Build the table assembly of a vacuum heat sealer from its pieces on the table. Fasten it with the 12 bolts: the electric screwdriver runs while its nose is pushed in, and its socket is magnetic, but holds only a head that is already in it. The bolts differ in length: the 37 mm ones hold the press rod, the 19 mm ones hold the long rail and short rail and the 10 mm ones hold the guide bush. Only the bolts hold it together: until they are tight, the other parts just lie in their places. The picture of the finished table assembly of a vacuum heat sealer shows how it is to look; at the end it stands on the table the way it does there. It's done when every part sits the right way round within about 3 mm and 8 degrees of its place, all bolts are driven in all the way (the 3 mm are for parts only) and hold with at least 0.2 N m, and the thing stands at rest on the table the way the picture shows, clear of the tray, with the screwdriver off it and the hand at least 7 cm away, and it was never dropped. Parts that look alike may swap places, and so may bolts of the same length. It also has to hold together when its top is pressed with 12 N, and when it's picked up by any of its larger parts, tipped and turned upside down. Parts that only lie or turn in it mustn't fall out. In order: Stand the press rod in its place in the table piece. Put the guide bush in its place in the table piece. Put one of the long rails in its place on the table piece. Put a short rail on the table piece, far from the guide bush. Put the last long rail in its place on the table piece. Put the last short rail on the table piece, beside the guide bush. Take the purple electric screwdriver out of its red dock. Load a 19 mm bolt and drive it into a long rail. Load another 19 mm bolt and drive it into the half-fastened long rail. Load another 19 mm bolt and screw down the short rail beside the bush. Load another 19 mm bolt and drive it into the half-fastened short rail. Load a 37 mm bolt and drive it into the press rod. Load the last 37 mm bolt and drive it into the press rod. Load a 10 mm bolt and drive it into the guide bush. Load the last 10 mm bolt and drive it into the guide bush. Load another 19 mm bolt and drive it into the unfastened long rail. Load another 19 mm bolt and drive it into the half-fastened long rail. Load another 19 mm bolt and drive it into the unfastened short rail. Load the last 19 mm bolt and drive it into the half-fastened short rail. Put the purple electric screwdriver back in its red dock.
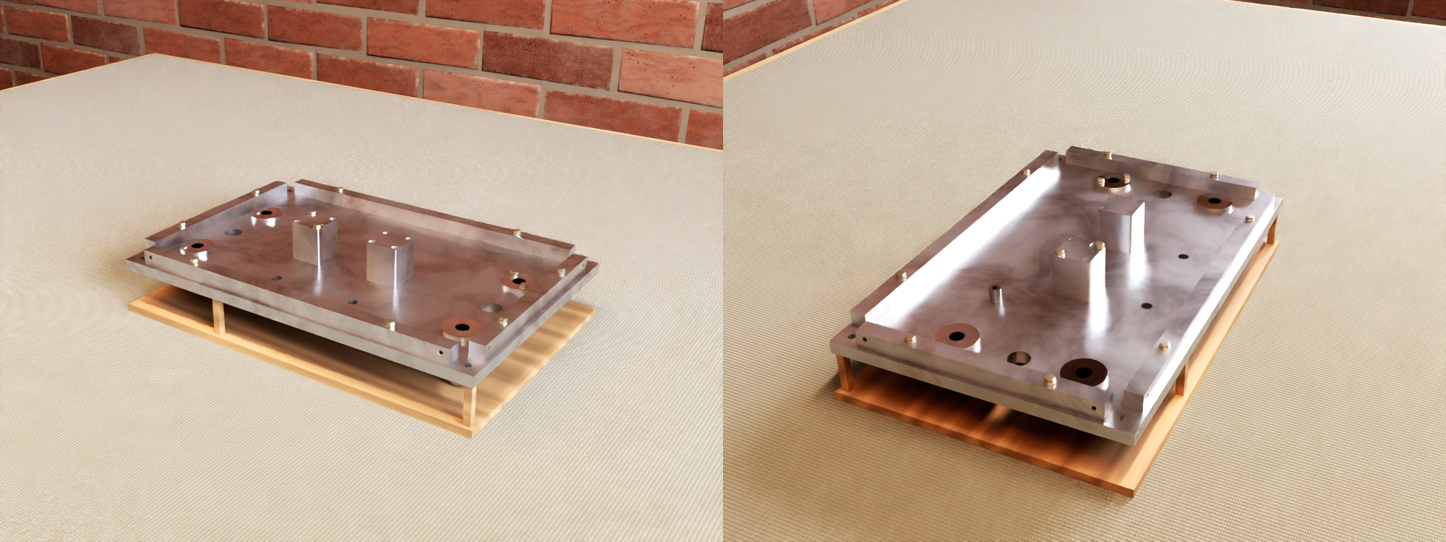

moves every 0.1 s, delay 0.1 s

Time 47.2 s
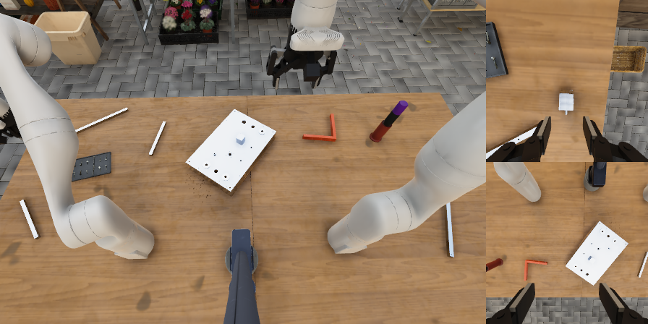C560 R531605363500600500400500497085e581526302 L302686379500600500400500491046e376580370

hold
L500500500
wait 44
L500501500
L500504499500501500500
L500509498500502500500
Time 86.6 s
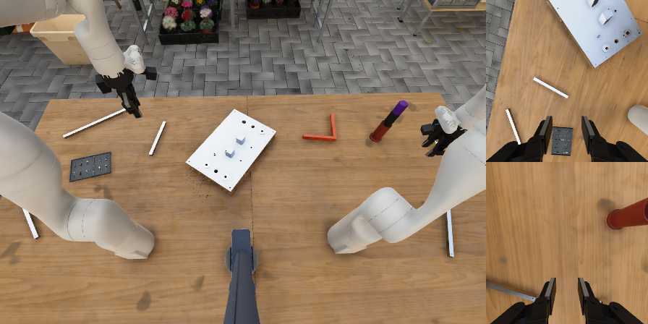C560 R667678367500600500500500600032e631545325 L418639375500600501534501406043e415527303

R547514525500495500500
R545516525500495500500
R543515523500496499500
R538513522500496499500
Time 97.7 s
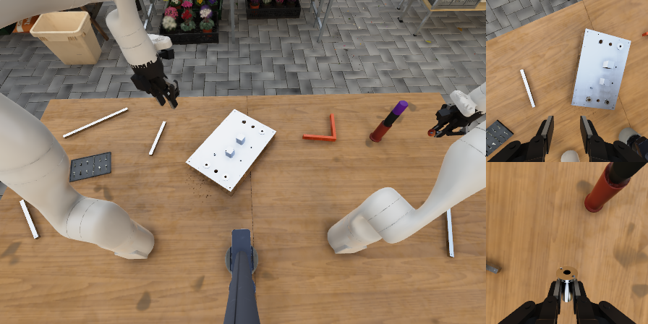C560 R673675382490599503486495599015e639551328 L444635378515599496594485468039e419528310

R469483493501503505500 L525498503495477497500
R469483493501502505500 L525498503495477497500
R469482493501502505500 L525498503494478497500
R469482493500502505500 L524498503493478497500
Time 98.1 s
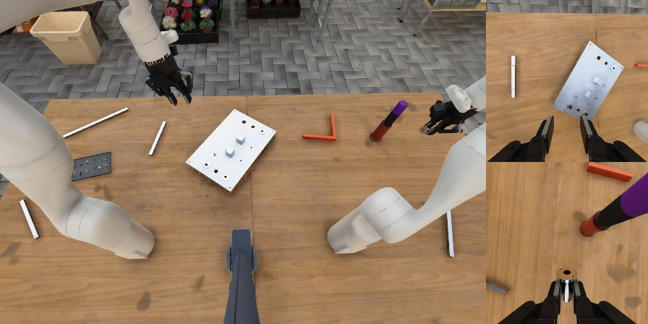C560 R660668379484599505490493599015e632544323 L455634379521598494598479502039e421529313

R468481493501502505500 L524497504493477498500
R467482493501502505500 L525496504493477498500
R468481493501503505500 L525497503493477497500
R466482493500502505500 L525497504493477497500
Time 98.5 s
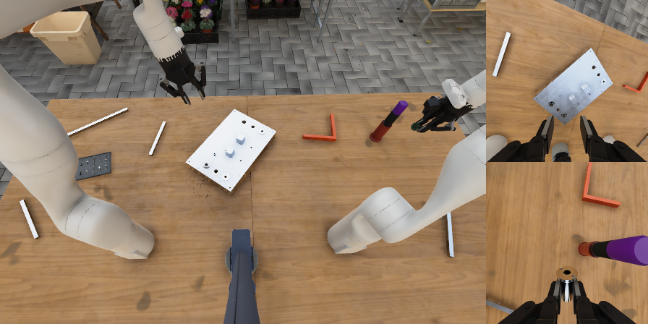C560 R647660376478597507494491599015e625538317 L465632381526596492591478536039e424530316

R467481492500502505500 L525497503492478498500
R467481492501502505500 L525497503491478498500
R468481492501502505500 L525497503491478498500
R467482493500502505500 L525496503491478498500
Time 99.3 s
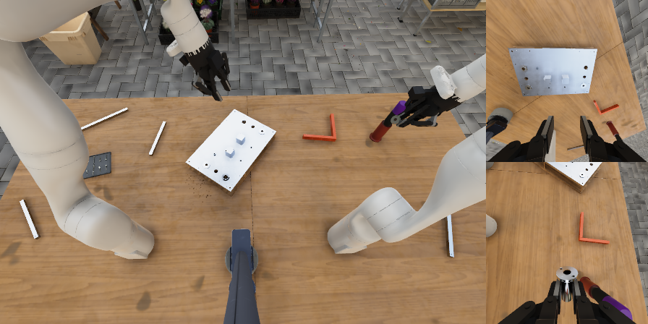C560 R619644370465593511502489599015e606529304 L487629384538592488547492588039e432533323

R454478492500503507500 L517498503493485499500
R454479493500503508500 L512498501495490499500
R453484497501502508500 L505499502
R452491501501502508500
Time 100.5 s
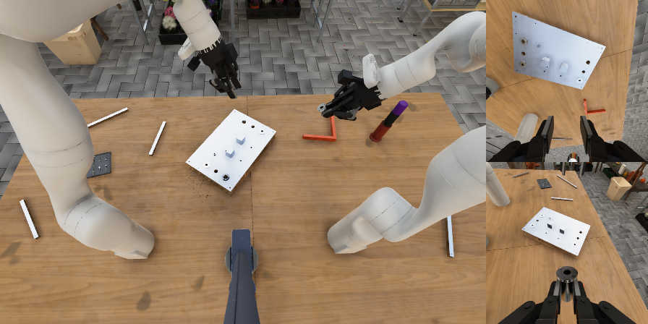C560 R556637372439578517517492598015e591526299 L493628385542590488528500596039e434534324

R448503509501503508500
R448504510501503508500
R449506509500503508500
R451506509500503508500
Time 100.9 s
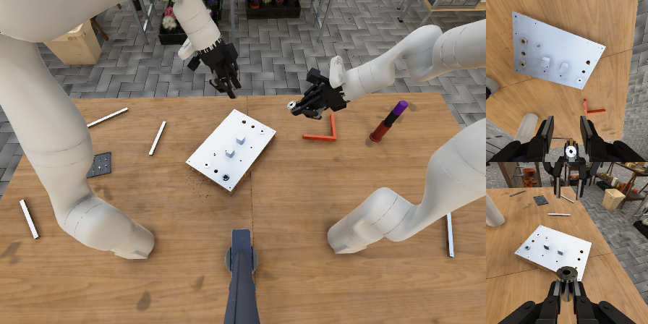C560 R534639376432571519522495597015e594527306 L493628385542590488528500596039e434534324

R451505510501503508500
R450504511501503508500
R454503510500503508500e515513540
R460502510500503507500
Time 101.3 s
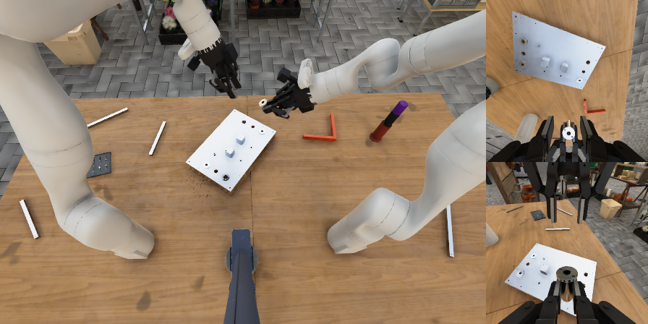C560 R513641380425563521526498597015e600532322 L493628385542590488528500596039e434534324

R470502508500502505500
R479502504500501503500
R489501502
hold
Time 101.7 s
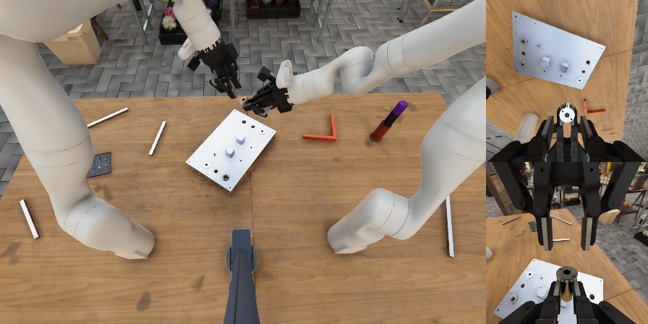C560 R501642382422558522528500596015e601535331 L493628385542590488528500596039e434534324

R500500501501500501500
hold
hold
hold
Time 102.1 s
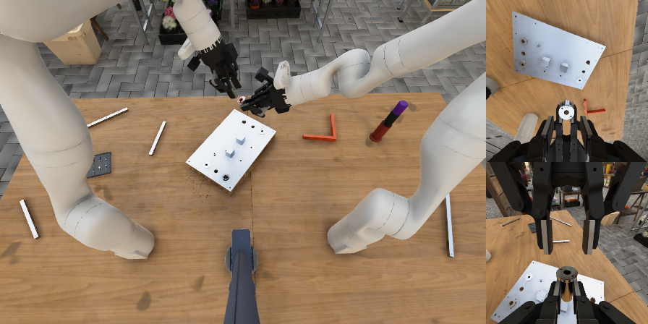C560 R501642383421557523528500596015e602535332 L493628385542590488528500596039e434534324

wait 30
L501502499
L503505499
L505508499
L506511499
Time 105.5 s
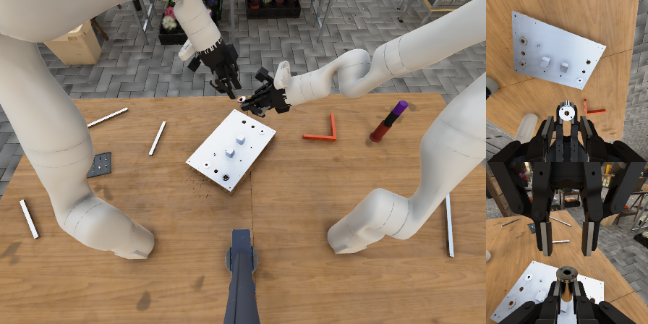C560 R501642383421557523528500596015e602535332 L494630385542590488528500596039e434534325

L506512498
L505511497
L504508499501500501500
L503506499
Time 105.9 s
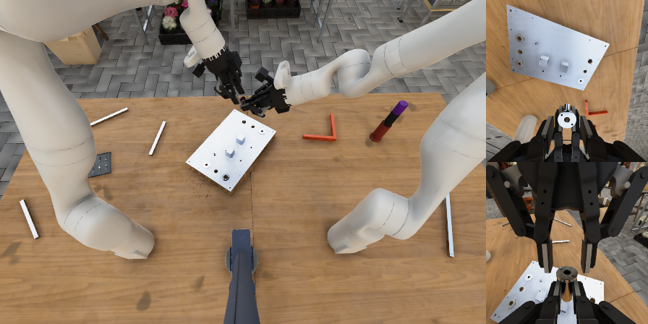C560 R501642383421557523528500596015e602535332 L496634384542590488528500596039e436535325

L502503499500500500500
L500501500
hold
L499500500500500500461
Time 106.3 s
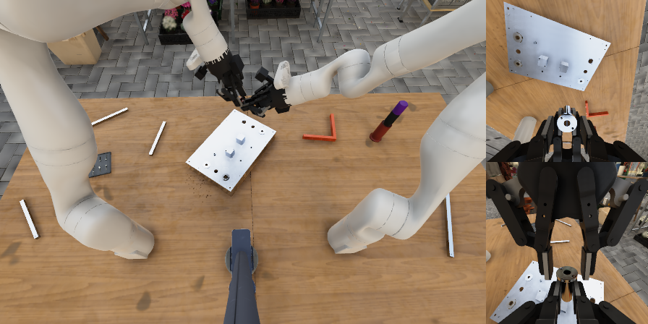C560 R501642383421557523528500596015e602535332 L497636384541590488528500596039e436535326

hold
L500500500
hold
R500499500
hold
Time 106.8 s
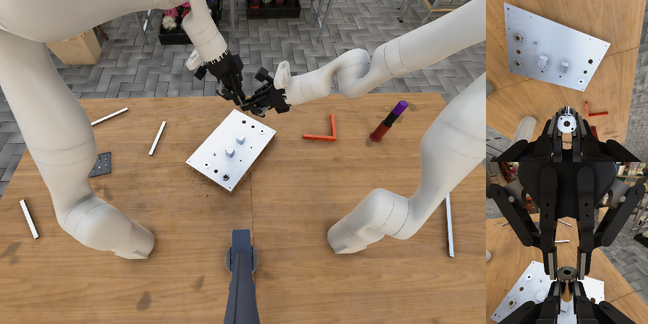C560 R501642383421557523528500596015e602535332 L497636384541590488528500596027e436535326

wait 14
R500500500500500500517
hold
hold
hold
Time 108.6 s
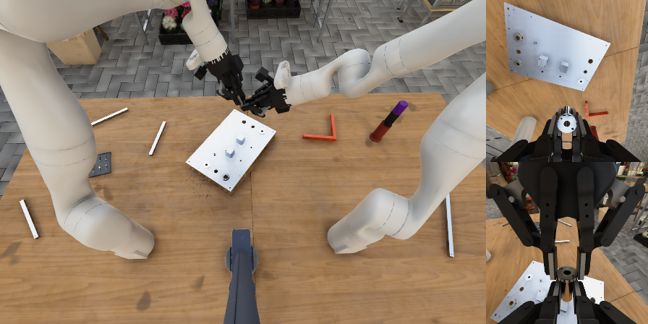C560 R501642382421557523528500596034e602535331 L497636383541590488528500596027e436535326

hold
hold
R502499499
R507494498
R513490497
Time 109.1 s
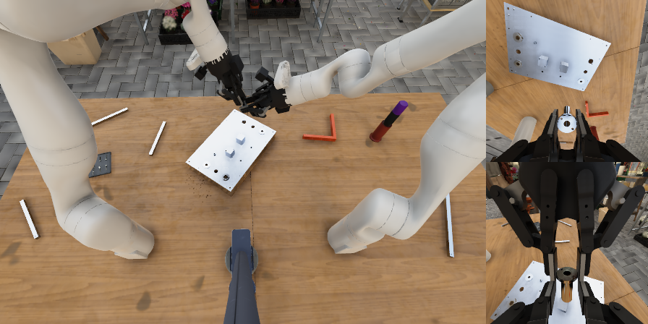C560 R502642382421557523528500596032e602535329 L497636384541590488528500596027e436535326

R523488494499501499500
R533489491497502499500 L499500501501500500500
R540495488493504498500 L499503504503501501500
R543503486490505497500 L498508508506503503500
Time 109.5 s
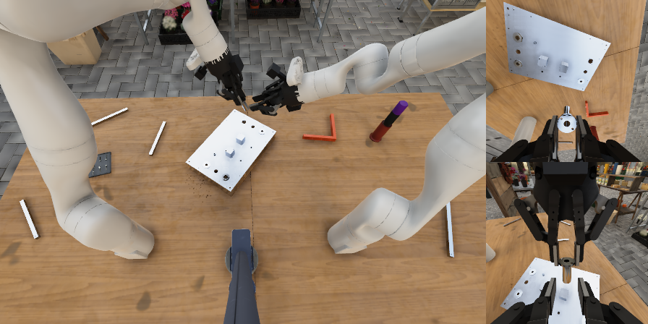C560 R513637379423559524531502595032e599529314 L497636384541590489528499596027e436535325

R546511484488507496500 L499520513510505505500
R548516484487509495500 L500532518514507507500
R549518483487509495500 L502540522516509509500
R549518482487509494500 L503543524518510510500
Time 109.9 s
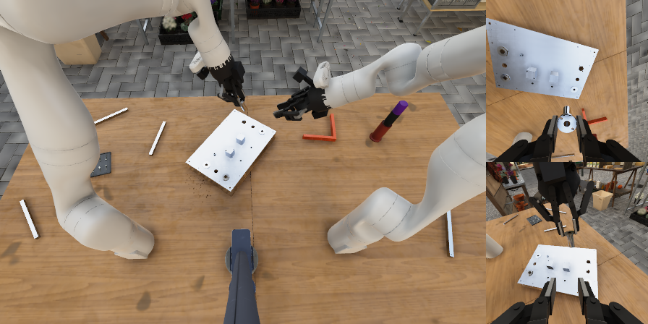C560 R532641373429567522542515589032e595527304 L496646390533594499537488592027e441537327

R549519482487510494500 L503545523518510511500
R548519482487510494500 L503545520517509510500
R549519482487511494500 L503541516513507508500
R549519483488511494500 L503537511509504506500
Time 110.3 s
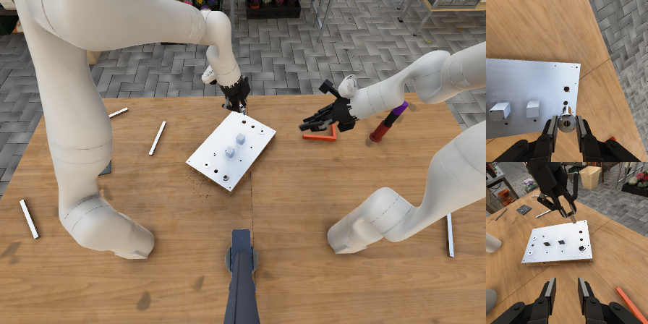C560 R553649365437576519556527578032e594527301 L498665399521596518552474581027e452542330

R548519483488512494500 L502530506506502504500
R548520483488512493500 L501523502
R549520483489512493500 L500514501
R549519483489512493500 L500508500
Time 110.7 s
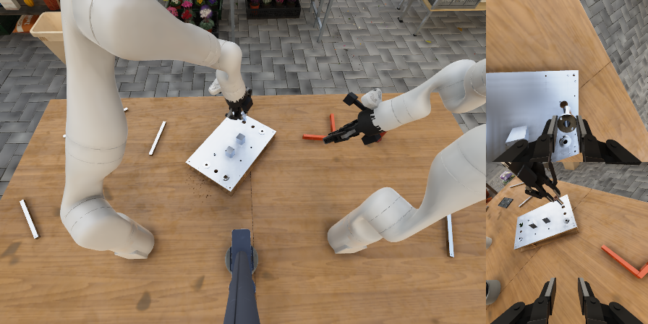C560 R573656358447583516571533562032e597527302 L499676402517596524556471578027e457546333

R549518482489512493500 L500503500
R549518482490513493500
R550519483491513493500
R550519483491513492500e517504504
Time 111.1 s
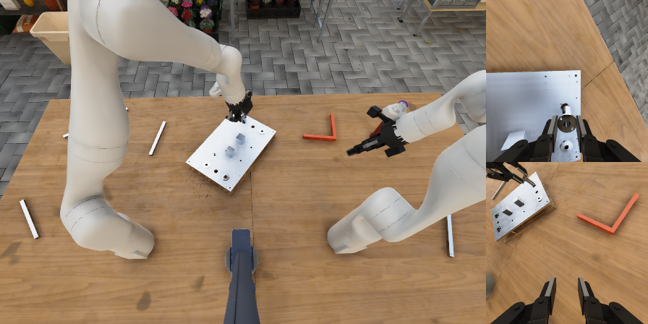C560 R593664351457590513584534543032e602528304 L499678402517596524555471578027e458546334

R550519483491513492500
R549518483492514492500
R548518483492514492500
R548518482493514492500
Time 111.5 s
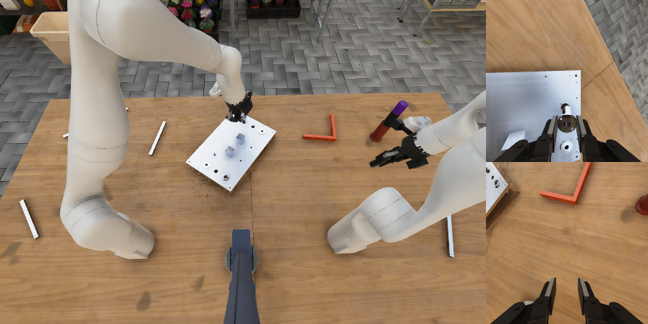C560 R614671344469595510593528522032e609530306 L499678402517596524555471578027e458546334

R548519482493514492500
R550519482494514492500
R549518482494514491500
R549518482494514491500
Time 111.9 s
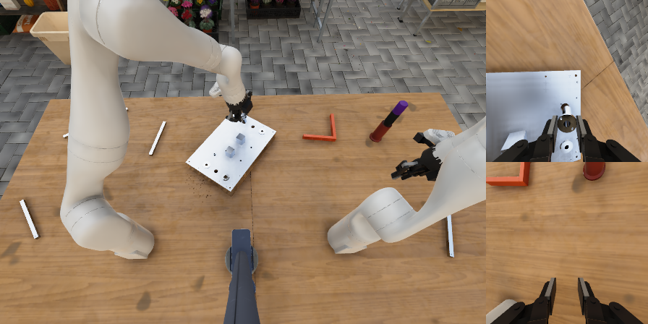C560 R634679336480598506598520500032e617534310 L499678402517596524555471578027e458546334

R549517482495514491500
R549517481496515492500
R545516483496514492500
R538514486497511493500
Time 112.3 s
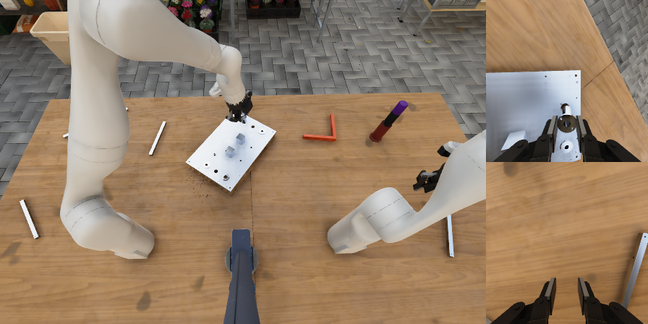C560 R655686328493600502597508478032e626538313 L499678402517596524555471578027e458546334

R529510491498508494500
R520507493499506496500
R509504497499503497500
R503502499
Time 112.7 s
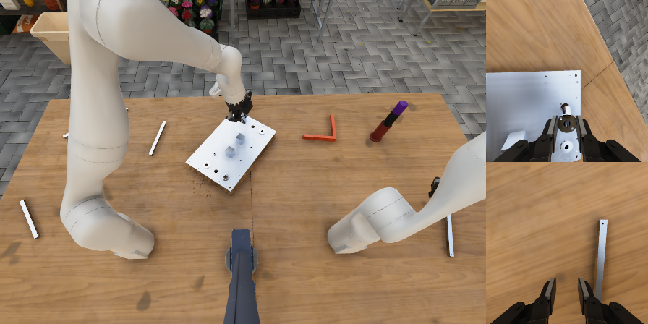C560 R666690324499600500594501467032e630541315 L499678402517596524555471578027e458546334

hold
hold
R500500500
hold
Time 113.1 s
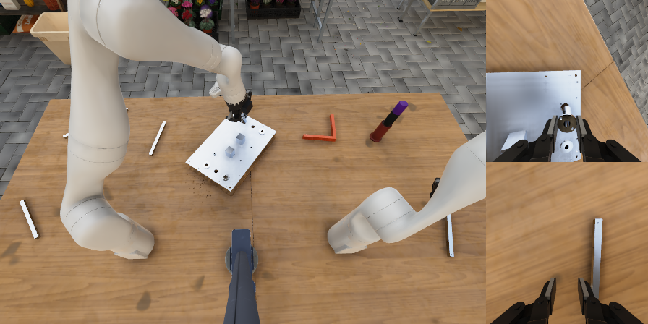C560 R666690324501600500594499467032e630541316 L499678402517596524555471578027e458546334

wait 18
L499501500
hold
L499502500
L499503500499501500500
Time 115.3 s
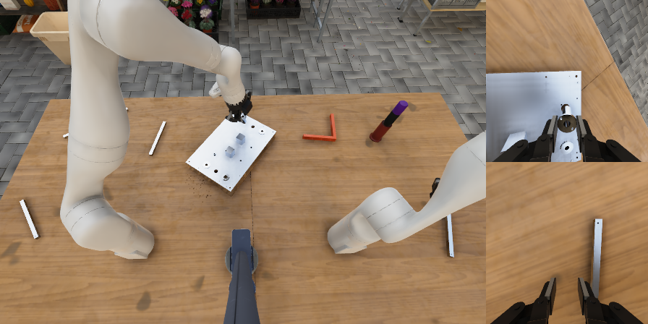C560 R666690324501600500594499467032e630541316 L498678402517596524555471578027e458546334

L498504500
L499504501500500500500
L500504500
L500504499
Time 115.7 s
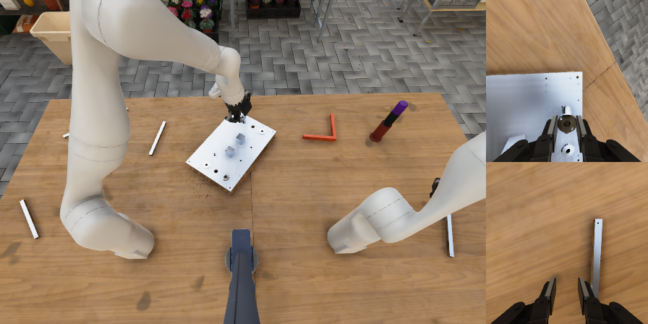C560 R666690324501600500594499467032e630541316 L498680402517596523556472578027e458547335

L500502500
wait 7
L500501499
L499501499499500501500
L500501499496500502500
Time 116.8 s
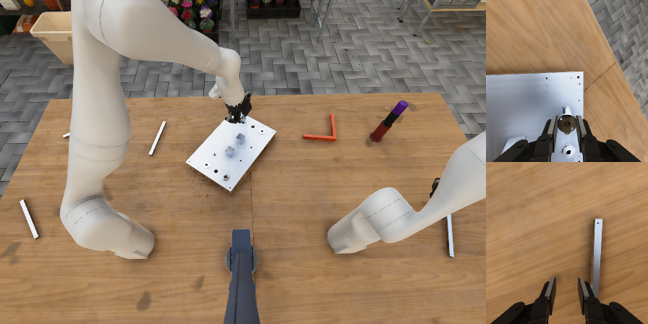C560 R666690324501600500594499467032e630541316 L498680402516596523556472578027e458547335

L501500501492500505500
L502501502490500507500
L502501503490500508500
L502501503490500508500
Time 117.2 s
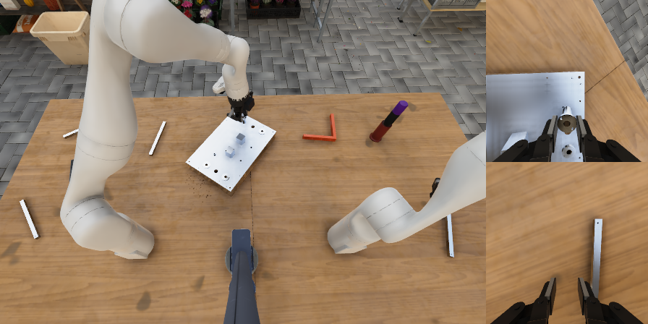C560 R666690324501600500594499467032e630541316 L499680403507599510558487581027e463553340

L502502503491500507500
L502502503493500505500
L501503502496500502500
L500503501
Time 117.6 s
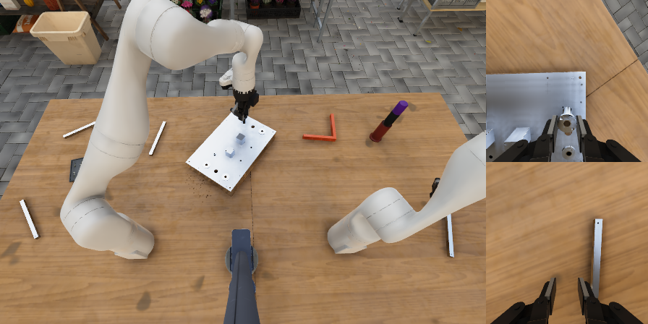C560 R666690324501600500594499467032e630541316 L500680404500600499558501581027e467560346

L500502501500500500500
L501501501
L501501501
hold
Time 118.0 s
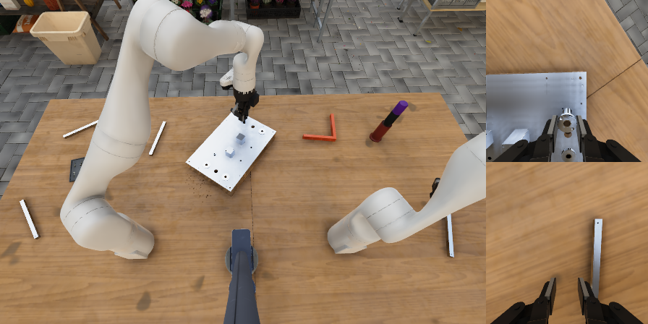C560 R666690324501600500594499467032e630541316 L500681404499600499558501581027e468561346

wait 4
L500500501
L500502501
L500506500
L500510500
L500512500
